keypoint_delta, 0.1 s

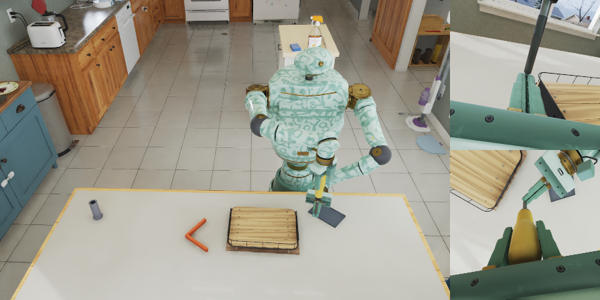R 348 1008 1083, 0 100 -1, 75 1 66, 34. L 351 1191 1091, -33 5 -94, -94 0 33, 2. Base. Camera 1305, -2 60 80, 100 4 0

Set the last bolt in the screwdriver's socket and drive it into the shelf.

R500504500525499523474499478 L500500500496500502504500499 B500500500
